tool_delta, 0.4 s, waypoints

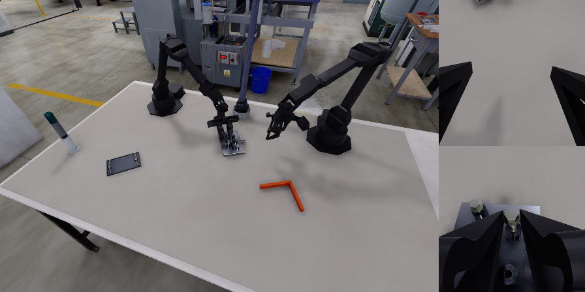R 26 674 716, 23 60 -76, -96 -1 -30, 13. L 211 625 698, -30 95 10, 34 1 94, 66. Camera 738, -1 71 71, 100 2 0

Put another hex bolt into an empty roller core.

R499500501500500502495 L500500500
